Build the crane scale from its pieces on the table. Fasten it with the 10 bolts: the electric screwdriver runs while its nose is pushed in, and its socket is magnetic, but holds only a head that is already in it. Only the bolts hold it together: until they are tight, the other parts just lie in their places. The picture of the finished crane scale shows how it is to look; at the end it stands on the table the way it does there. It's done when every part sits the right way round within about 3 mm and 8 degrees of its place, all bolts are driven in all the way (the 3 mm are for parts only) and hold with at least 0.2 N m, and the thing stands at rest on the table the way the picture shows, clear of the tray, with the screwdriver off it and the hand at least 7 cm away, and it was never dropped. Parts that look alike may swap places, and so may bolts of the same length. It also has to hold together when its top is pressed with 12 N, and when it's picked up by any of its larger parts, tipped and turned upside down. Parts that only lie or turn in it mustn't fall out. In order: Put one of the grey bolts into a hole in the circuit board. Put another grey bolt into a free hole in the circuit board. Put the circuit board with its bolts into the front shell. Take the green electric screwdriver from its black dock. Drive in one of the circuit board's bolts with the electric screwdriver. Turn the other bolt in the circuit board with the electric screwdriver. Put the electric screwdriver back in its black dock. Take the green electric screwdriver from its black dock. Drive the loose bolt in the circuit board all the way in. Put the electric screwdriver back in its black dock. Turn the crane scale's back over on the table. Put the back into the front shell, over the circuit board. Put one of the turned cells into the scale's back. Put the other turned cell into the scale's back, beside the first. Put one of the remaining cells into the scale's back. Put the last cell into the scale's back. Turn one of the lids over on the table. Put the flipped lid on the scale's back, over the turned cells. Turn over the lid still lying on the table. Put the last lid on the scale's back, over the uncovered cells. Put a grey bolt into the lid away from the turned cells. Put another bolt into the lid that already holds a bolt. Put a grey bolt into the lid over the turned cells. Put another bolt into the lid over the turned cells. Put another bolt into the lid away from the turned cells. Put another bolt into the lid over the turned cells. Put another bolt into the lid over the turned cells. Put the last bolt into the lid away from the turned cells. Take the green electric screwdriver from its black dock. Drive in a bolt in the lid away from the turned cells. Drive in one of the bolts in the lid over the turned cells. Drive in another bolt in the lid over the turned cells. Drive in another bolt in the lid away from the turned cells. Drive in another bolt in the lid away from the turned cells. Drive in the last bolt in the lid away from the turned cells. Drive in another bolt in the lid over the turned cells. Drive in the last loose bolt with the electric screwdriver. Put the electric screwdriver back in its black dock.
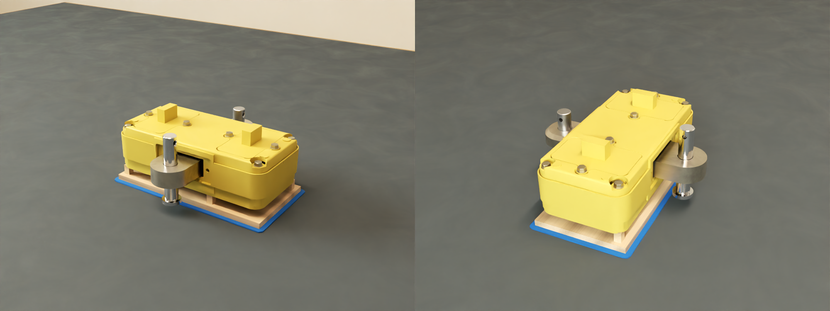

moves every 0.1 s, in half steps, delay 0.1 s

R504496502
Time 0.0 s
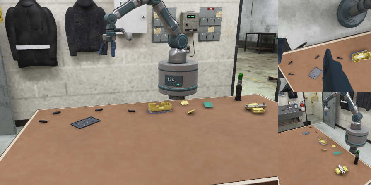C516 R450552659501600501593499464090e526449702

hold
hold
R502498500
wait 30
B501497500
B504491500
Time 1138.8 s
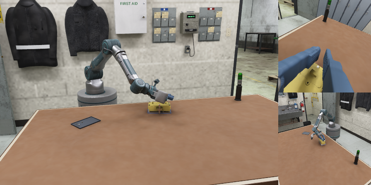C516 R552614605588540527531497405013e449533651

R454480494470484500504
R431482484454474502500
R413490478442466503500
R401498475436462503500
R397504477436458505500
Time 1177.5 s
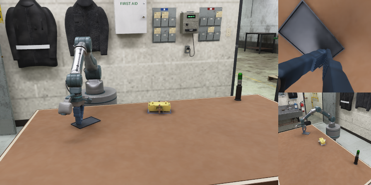C516 R409635554500600500481500402000e405528639

R501490512
R500486506
R500484502
R498484502
R500486502
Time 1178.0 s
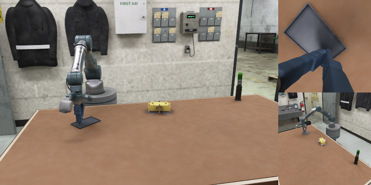C516 R410633555500600500481500402000e405525641

R498490500
hold
hold
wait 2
R500498504500502498514
R496492504500504498507
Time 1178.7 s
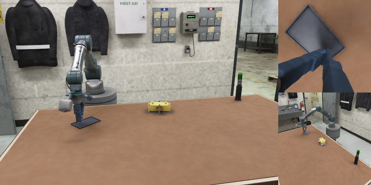C516 R410632555500600500481500402000e405525641

R488484501500508500513
R474474501500516500500
R456468502500528500515
R452470502500530500500
R460480500500526500500
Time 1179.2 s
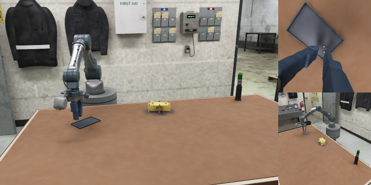C516 R404628555501600501469501405016e402524643

R478492501500516500500
R490496501
hold
hold
hold
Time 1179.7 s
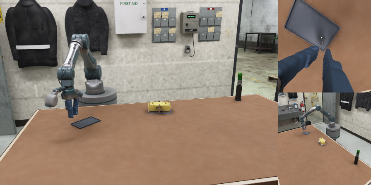C516 R399625555501600501457501410017e399523643

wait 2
R502500502498496502500
R510504499492492504500
R522510495482484505500
R535518490472474509500
R541524488467468510500
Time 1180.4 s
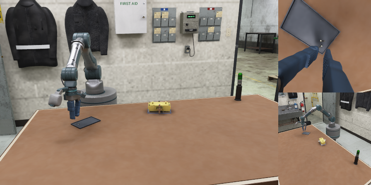C516 R402628554498600492465492407017e401521645

R536528492471472511500
R522524497480482507500
R510516501490492501500
R502508502
R500502502
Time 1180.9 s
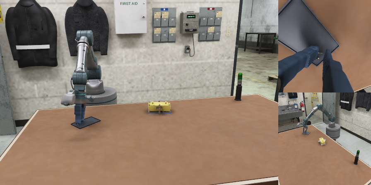C516 R409634552495596473483473405017e406518648

R500500502500500500500
hold
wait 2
R498498504
R500502502
R500506502
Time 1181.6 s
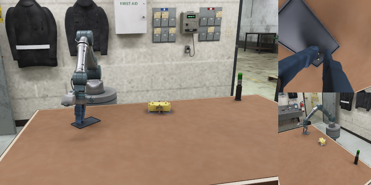C516 R409635552495596473483473405017e406518648

R500506502
R498504504
R498504504
R500504502
R500504500
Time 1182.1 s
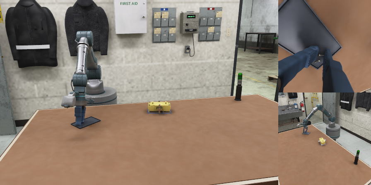C516 R409637552495596473483473405017e406519647

R500498502
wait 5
R500498502500500500495
hold
R498498500500500500496
hold
R498498502
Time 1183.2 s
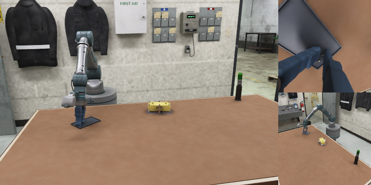C516 R409637552495596474483473405012e406519647

R498498504494500502500
R498498504490500501500
R498500504488500501500
R498500504490500501500
R498500504494498502500
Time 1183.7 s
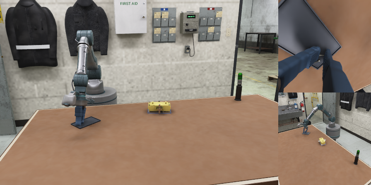C516 R409637552494594468483467407013e406517649

hold
R498500502500500500500
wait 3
R498502502
R500506504
R500510504
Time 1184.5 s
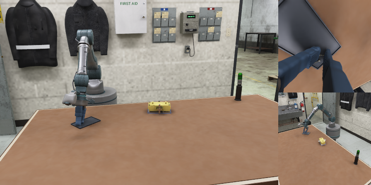C516 R409637552494593465484464408012e406517650

R500514504
R500518504
hold
R500518504502500500497
hold
hold
